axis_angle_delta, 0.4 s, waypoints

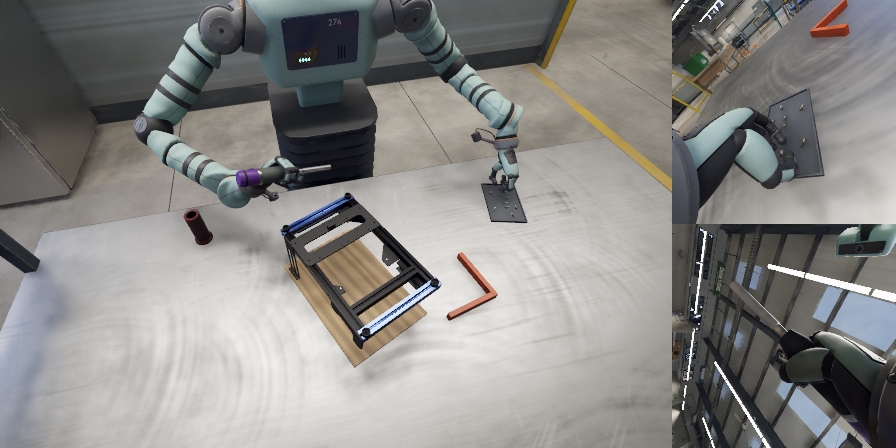R 470 -124 254, 83 55 6, -34 41 85, 0, tips 31 55 86, 16 28 63, 5 27 62. L 374 452 16, 3 -14 -99, -98 -19 0, 5, tips 15 -27 91, 15 -52 91, 5 -36 62. Base. Camera 993 -133 744, -63 10 -77, 20 98 -4

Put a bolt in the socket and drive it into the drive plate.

right position: 0.0 0.0 0.0; rotation: -0.92 0.40 -0.03 0.3; thumb: -0.2 0.8 -0.5; index: 0.2 0.8 -2.2; middle: -0.1 1.3 -1.5
left position: 0.2 -1.5 -1.5; rotation: 0.26 0.01 0.97 1.5; gripper: 0.5; thumb: 0.0 0.0 0.0; index: 0.0 0.0 0.0; middle: -0.1 0.0 0.0
base: 0.0 0.0 0.0
